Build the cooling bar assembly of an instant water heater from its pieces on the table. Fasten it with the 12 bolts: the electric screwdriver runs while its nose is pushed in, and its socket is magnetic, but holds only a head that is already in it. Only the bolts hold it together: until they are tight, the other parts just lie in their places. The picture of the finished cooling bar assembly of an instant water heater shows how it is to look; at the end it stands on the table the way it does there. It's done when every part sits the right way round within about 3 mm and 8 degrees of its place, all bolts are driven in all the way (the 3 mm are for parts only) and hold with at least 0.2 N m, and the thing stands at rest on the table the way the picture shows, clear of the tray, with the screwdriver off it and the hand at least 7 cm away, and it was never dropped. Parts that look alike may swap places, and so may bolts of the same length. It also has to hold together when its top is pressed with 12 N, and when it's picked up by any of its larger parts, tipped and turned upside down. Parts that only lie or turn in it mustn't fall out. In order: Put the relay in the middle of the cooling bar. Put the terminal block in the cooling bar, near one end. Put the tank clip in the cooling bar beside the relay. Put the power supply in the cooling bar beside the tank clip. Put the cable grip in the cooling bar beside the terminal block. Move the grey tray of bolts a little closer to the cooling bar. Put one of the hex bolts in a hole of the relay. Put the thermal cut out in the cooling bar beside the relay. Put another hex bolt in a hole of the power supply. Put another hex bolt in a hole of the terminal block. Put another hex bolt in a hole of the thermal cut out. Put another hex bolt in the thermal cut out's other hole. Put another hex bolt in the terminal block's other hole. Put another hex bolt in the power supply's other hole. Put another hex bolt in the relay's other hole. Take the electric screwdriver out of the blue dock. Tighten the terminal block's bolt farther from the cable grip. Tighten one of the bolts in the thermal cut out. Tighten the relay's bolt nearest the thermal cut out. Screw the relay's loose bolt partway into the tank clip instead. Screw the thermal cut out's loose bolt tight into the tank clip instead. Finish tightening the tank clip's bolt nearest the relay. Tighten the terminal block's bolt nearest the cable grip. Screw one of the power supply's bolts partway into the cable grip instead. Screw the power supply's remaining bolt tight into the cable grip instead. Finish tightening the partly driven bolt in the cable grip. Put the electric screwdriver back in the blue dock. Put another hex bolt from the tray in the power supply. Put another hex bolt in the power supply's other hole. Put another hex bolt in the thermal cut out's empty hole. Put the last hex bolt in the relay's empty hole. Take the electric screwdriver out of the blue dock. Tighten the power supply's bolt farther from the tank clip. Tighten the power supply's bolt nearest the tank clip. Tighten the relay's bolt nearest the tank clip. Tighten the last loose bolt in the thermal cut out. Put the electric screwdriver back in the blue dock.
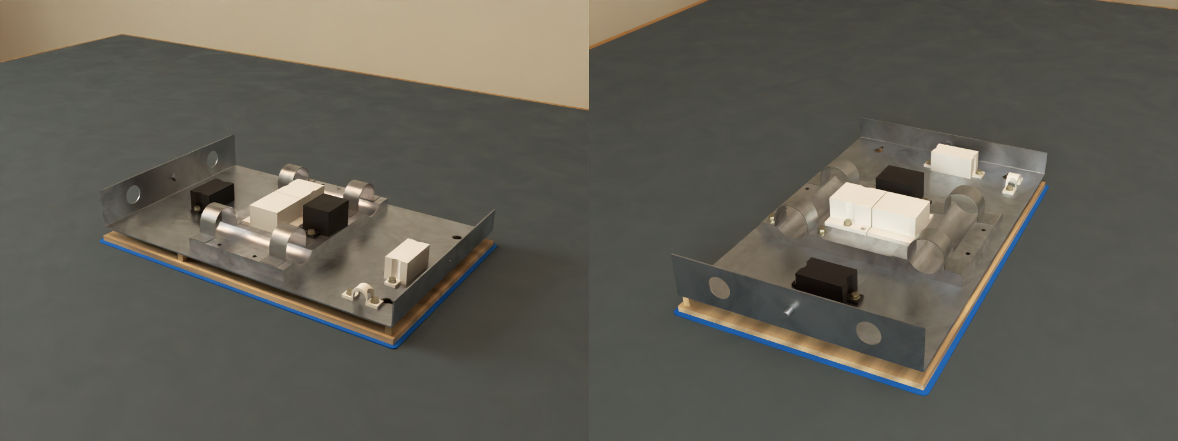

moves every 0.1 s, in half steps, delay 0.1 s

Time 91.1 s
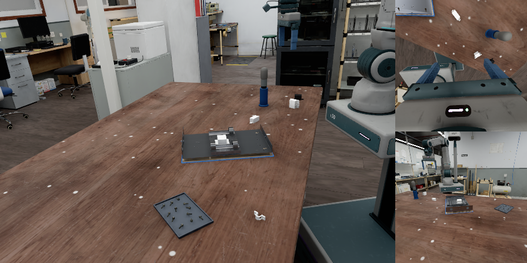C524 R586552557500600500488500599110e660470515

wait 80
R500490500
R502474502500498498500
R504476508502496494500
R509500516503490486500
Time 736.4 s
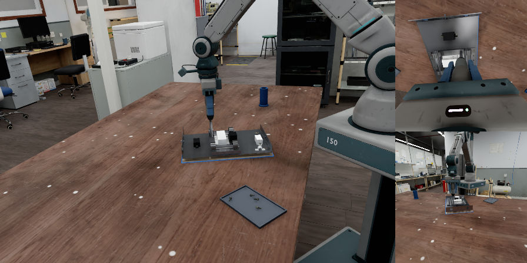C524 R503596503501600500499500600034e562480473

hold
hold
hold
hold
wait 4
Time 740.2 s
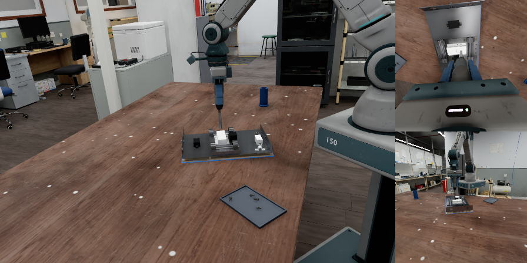C524 R514586498500600500499500600034e573469466

R590498460
R588498462
R580498464
R570500467
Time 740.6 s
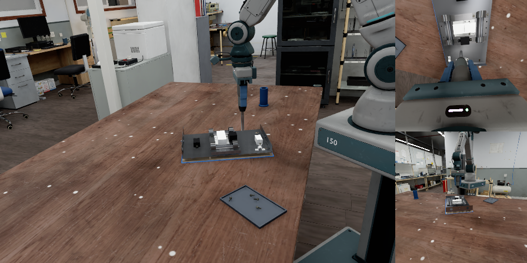C524 R533586489500600500499500600034e584462460

R551508476
R529518485
R510524494
R500522498e487508517
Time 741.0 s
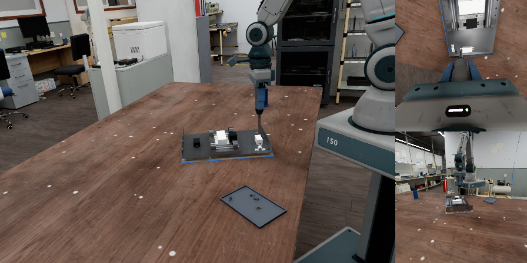C524 R544588484500600500499500600034e590459456

R498512500
hold
hold
hold
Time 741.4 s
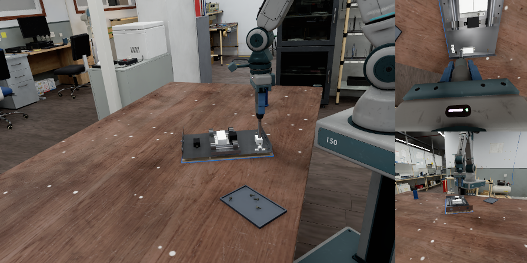C524 R544591484501600500499500600034e588460459

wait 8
R502500500
R504502500500500502500
R508504500500500504500
R510502500500500506500
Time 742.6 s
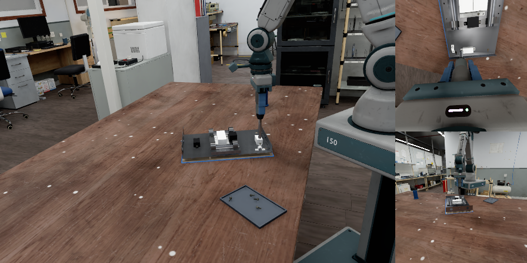C524 R545591484500600500499500600034e588460459

R508502500502500506500
R508506500502500504500
R506508500500500504500
R506510500
